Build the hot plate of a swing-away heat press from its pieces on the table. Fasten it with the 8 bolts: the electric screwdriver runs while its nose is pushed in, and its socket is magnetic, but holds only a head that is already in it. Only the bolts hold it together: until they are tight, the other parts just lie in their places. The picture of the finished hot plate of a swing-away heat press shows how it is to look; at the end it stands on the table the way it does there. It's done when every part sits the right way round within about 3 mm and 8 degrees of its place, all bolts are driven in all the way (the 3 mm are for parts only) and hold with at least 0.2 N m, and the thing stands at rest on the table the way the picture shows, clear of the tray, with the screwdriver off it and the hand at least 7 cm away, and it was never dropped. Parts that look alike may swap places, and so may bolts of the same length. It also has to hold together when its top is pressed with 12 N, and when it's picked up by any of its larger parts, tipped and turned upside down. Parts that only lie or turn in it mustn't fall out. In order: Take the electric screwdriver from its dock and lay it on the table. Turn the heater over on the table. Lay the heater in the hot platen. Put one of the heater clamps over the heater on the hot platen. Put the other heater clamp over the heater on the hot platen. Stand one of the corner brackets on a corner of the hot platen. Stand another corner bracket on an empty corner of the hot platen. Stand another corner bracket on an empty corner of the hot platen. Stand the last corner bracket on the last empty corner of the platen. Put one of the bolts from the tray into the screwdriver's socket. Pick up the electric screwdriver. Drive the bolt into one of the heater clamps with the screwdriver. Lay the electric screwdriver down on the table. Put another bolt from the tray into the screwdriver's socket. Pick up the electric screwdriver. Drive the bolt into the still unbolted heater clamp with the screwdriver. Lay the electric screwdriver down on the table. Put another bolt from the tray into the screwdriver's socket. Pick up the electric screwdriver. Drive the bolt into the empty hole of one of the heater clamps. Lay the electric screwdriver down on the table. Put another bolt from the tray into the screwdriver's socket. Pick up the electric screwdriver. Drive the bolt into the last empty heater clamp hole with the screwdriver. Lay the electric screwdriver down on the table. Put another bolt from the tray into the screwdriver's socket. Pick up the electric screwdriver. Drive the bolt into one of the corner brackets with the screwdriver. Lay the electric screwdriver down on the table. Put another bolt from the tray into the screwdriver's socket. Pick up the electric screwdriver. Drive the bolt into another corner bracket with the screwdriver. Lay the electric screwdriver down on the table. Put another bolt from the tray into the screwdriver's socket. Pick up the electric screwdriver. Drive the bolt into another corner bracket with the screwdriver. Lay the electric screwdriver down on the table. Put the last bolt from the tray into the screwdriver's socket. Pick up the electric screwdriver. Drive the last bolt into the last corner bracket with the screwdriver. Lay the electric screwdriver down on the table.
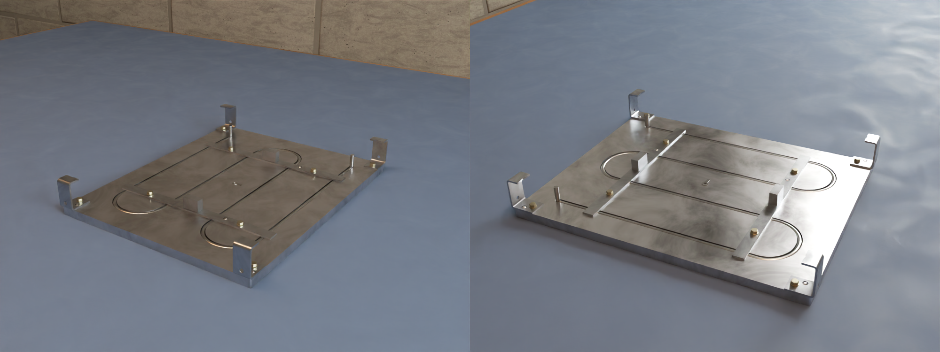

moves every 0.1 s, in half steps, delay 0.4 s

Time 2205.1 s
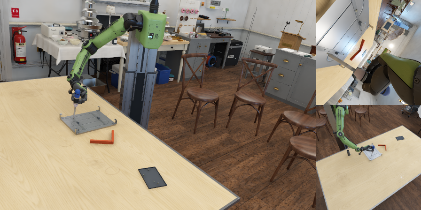C524 R402686646486512402598514488026t516529623i524570625m507570624r490543556e397628751

hold
hold
hold
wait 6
Rm499487496
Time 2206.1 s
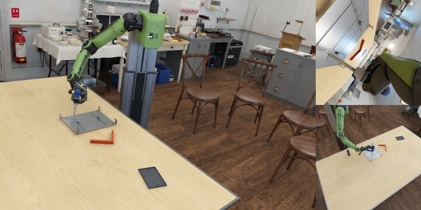C524 R402686646486512402598514488026t516529623i524570625m507570624r490543556e397628751

hold
hold
Rm499487495
hold
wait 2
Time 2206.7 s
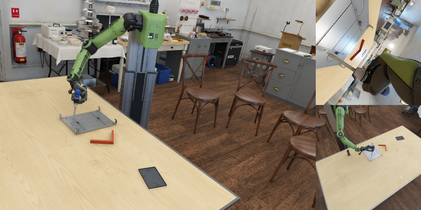C524 R402686646486512402598514488026t516529623i524570625m507570624r490543556e397628751

hold
hold
hold
hold
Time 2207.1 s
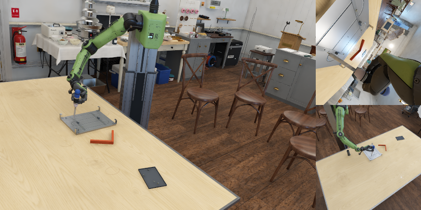C524 R402686646486512402598514488026t516529623i524570625m506570624r490543556e397628751

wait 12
R500500500502502500500
R497502495508506499500
R495504495513508498500
R497504495509506497500
R498504500504504499500
R500504500500502500500
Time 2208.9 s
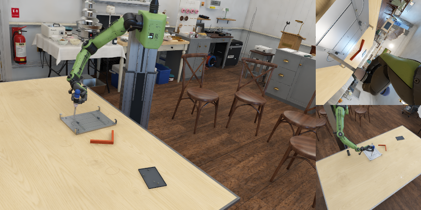C524 R402686646486513402598514488026t516529623i524570625m506570624r490543556e397628751

R502504500
hold
hold
hold
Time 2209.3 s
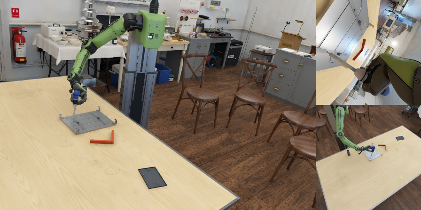C524 R401687645482519403598513484026t516529623i524570625m506570624r490543556e397628751

R500500500500500500500
hold
hold
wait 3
R500502500
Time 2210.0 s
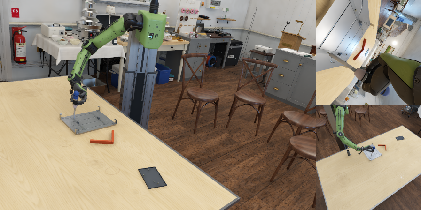C524 R401688645481518404598513483026t516529623i524570625m506570624r490543556e397628751

Ri499487496
hold
hold
hold
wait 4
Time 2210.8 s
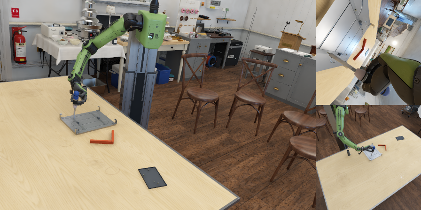C524 R401688645481518404598513483026t516529623i524570625m506570624r490543556e398629751

hold
R500498500
R500494500
R500494500502498500500
R500492500500498500500
R500492500500498498500
R498492500
